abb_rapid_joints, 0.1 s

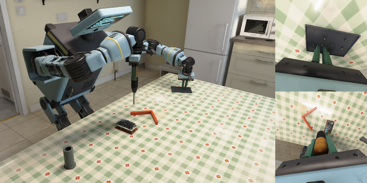R joints 130 12 -71 86 -82 111 48, 493 -20 1036, 0 0 -100, 50 -87 0, 34. L joints 115 66 -95 72 -101 87 -53, 509 590 783, -13 22 -97, -87 -50 0, 9. Torso joints 339. Base. Camera 1109 -866 1429, -52 74 -41, 81 59 3
T_ROB_R: MoveAbsJ [130.3,11.7,-71.0,86.3,-82.4,111.3,47.7], vmax, fine, tool0;
T_ROB_R: g_MoveTo 34.2;
T_ROB_L: MoveAbsJ [114.5,66.5,-95.1,72.2,-100.9,86.6,-52.6], vmax, fine, tool0;
T_ROB_L: g_MoveTo 9.2;
Set_torso [339.3];
Set_base [0.0,0.0,0.0];

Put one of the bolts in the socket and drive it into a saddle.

T_ROB_R: MoveAbsJ [130.4,11.6,-70.9,86.2,-82.3,111.4,47.7], vmax, fine, tool0;
T_ROB_R: g_MoveTo 0.0;
T_ROB_L: MoveAbsJ [114.3,66.3,-95.2,72.1,-100.9,86.4,-52.5], vmax, fine, tool0;
T_ROB_L: g_MoveTo 9.6;
Set_base [0.0,-0.2,0.0];
